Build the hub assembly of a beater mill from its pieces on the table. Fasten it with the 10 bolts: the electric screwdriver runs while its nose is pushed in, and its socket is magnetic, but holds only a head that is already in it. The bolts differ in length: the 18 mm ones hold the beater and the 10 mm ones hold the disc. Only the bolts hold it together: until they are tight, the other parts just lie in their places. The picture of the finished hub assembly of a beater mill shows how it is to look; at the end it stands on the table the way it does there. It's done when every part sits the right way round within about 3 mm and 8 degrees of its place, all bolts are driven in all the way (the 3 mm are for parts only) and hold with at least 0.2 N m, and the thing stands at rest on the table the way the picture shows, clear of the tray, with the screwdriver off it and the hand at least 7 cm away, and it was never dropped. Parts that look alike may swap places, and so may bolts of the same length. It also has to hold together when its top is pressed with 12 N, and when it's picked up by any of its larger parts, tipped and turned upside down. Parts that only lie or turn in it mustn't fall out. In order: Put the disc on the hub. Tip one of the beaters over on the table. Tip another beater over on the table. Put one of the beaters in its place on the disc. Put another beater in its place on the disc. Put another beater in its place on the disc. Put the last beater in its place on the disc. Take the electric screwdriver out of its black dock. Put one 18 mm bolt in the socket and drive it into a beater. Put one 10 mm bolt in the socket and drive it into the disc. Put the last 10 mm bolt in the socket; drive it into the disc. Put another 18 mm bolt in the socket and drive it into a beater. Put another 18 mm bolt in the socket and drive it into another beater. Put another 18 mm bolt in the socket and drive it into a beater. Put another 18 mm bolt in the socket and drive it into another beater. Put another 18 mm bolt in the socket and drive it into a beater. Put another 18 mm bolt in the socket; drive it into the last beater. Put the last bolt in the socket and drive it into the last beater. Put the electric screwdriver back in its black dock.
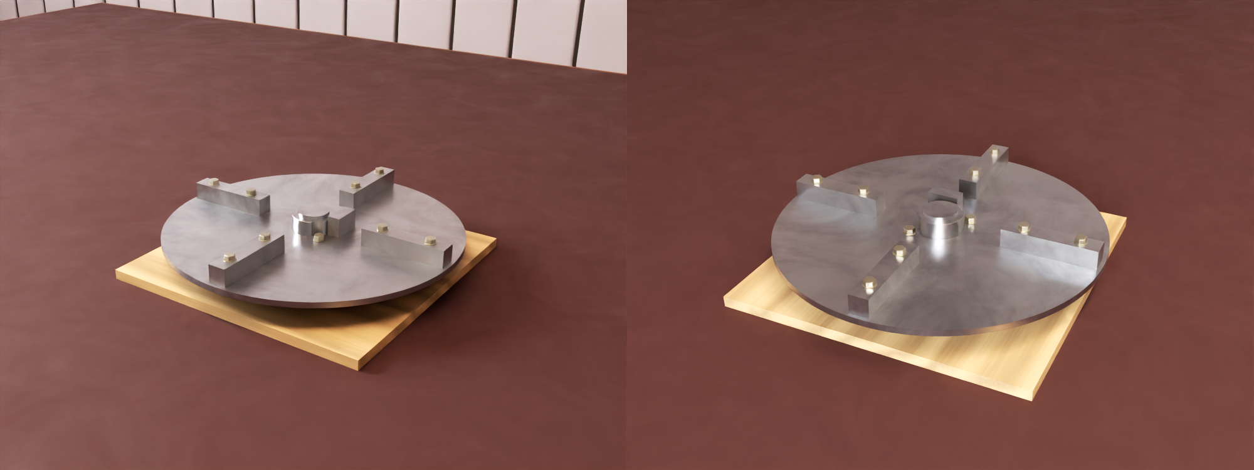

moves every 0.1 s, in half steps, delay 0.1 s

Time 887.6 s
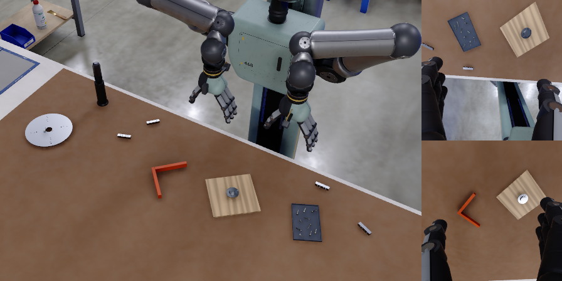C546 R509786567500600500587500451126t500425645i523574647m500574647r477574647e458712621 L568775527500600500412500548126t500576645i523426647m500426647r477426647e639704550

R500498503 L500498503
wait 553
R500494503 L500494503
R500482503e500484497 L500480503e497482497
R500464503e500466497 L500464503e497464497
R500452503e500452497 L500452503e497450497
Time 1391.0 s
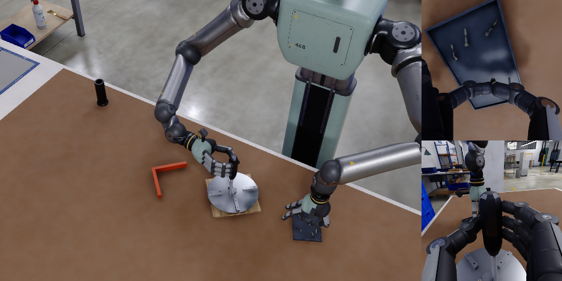C546 R526818532581504442442497419022t500479645i523520646m500520646r477519647e489790644 L594858502497600502588504453000t500509628i523409639m500495630r477415641e663754498

hold
R502508504
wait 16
Rm500485495
hold
hold
hold
Rt500526489
hold
hold
hold
L501498501
R501506501 L500492500
R500502503 L500484500
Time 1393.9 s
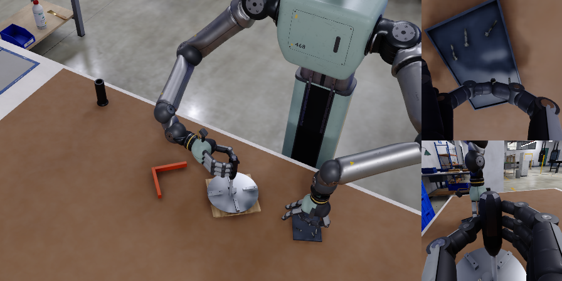C546 R526818532581504442442497419022t500479645i523520646m500519646r477519647e489790644 L594858502497600502588504453000t500509628i523409639m500495630r477415641e663754498

R502496504 L500472500
R502490504 L500462500
R503482503 L496454499
R503472503 L489450497
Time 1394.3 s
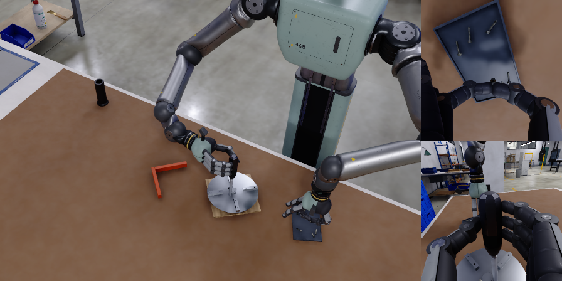C546 R526817532581505442442497419022t500479645i523519646m500519646r477519647e489790645 L594851502496600502588504453000t500509628i523409639m500495630r477415641e664750497

R509460503494500503500 L476454493e471468489
R517462508492500506500m500486495 L459458488499502499500e450458488
R529468513483500512500 L440466484
R541476517472498518500 L426474482e421476496
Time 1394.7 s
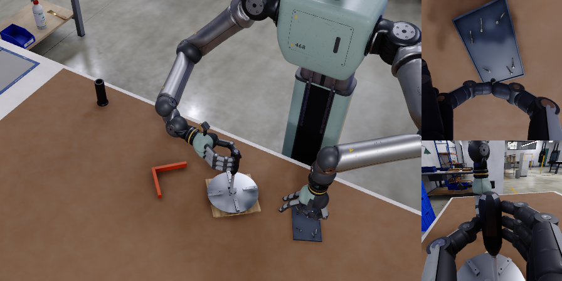C546 R528811533581505442442494419022t500479645i523519646m500519646r477519647e489790648 L589843500497600502588504452000t500509628i523409639m500495630r477415641e659745495

R554486521464498523500 L420480479500502497500e409468499
R560492521457498528500 L420478476
R563502521455498529500 L422476475499502499500
R564510520455496529500 L424476475e417480517
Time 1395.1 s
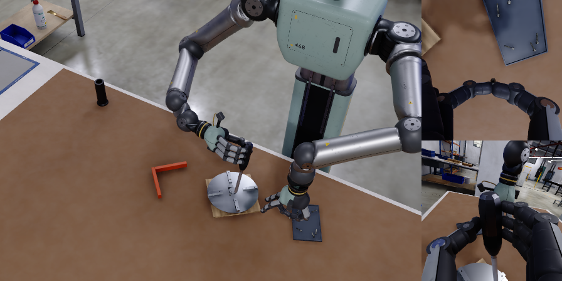C546 R539808537581503442448459425022t500479645i523519646m500519646r477519647e492791656 L570837494499600502587502451000t500509628i523409639m500495630r477415641e637738495

R564516520455496529500 L422474475497502500500e410466522
R560520516455498529500 L426478476
R557526510457498528500 L437484487499502499500
R557528507455498529500 L451486503
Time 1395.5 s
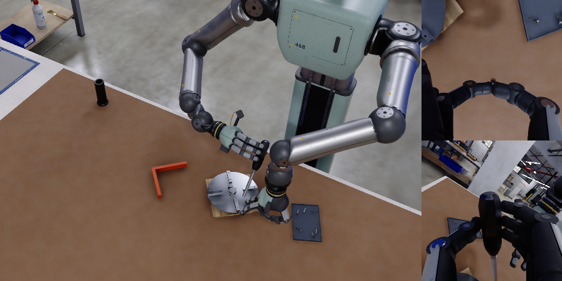C546 R552812541582501443462427443022t500479645i523519646m500519646r477518647e495793658 L553833488499600501587501450000t500509628i523409639m500495630r477415641e619734500

R554534502457498531500 L469492518e461486518
R549538495457498531500 L486496523
R544540486455498529500 L495498520499500501500e489488506
R536544482457498531500r500486495 L497500514
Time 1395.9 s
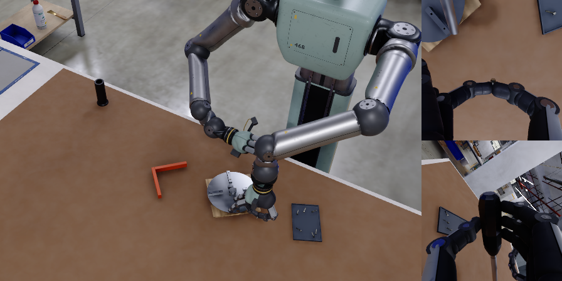C546 R562818541583500444478408467022t500478645i523519646m500519646r477518647e497795656 L547831491500600500586500450000t500509628i523409639m500495630r477415641e614732503

R528542480461498526500t500527488
R521538484468498522500 L503500503
R515524487478498517500
R511514491486500512500
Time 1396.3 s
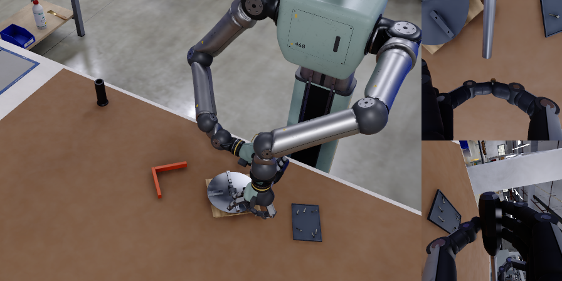C546 R568829537584499445497400497022t500478645i523519646m500519646r477518647e499798647 L546832493499600500586500450000t500509628i523409639m500495630r477415641e613730503

hold
R503500500497500503500
R501498501
hold
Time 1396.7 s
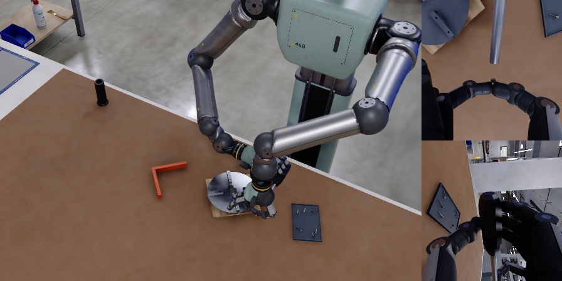C546 R569830536584500446501400502022t500478645i523519646m500519646r477518647e500798646 L546831493499600500586501450000t500509628i523409639m500495630r477415641e614730503

hold
hold
hold
hold
hold
hold
hold
hold
hold
hold
Ri500484494
hold
hold
hold
hold
hold
hold
hold
hold
hold
hold
hold
hold
hold
Lm500502499
Rm500487495
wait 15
L504498504t500498499m500504498
L506496508
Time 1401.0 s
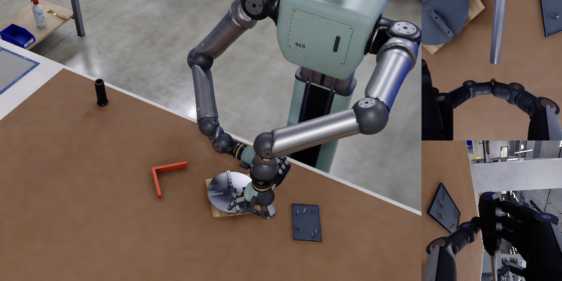C546 R569830536584500446501400502022t500478645i523519646m500519646r477518647e500798646 L546832493499600500586501450000t500509628i523409639m500495630r477415641e614730503

L510496512
L512496520
L512496520
L510496515
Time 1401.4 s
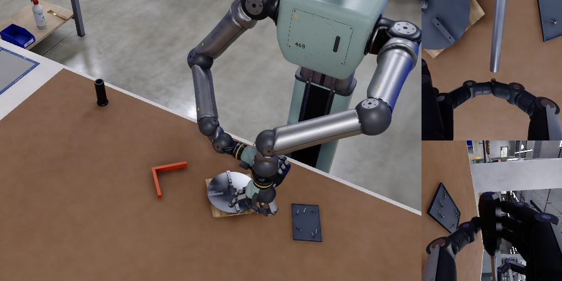C546 R569830536584500446501400502022t500478645i523519646m500519646r477518647e500798646 L548831496499600500586501450000t500509629i523409639m500495630r477415641e616730502

L509496511
L507498510
L507498510
L507498510
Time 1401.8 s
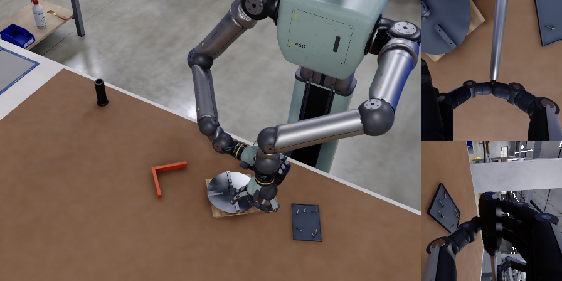C546 R569830536584500446501400502022t500478645i523519646m500519646r477518647e500798646 L549831498499600500586501450000t500509629i523409639m500495630r477415641e617730501

L507498510
L509498511
L509498511
Ri500485494 L509500511
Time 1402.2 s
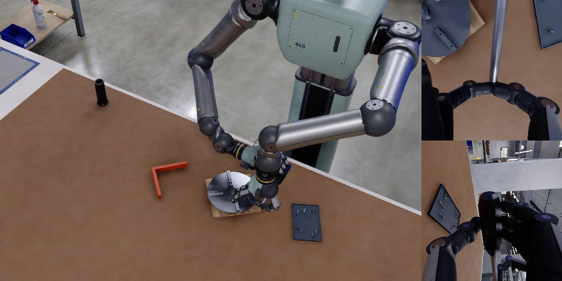C546 R570830536584500446501400501022t500478645i523519646m500519646r477518647e500798646 L550831499499600500586501450000t500509629i523409639m500495631r477415641e618730501

hold
hold
hold
hold
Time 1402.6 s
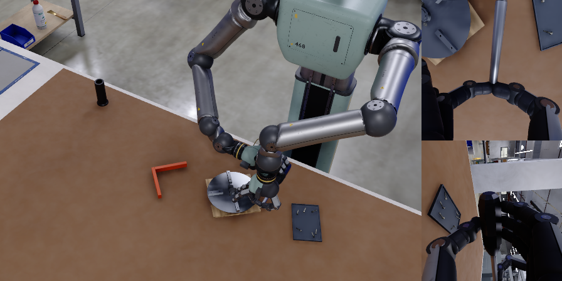C546 R570830536584500446501400501022t500478645i523519646m500519646r477518647e500798646 L550831500499600500586501450000t500509629i523409639m500495631r477415641e618730501

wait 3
L504498504
L503498503
hold
L503500503
hold
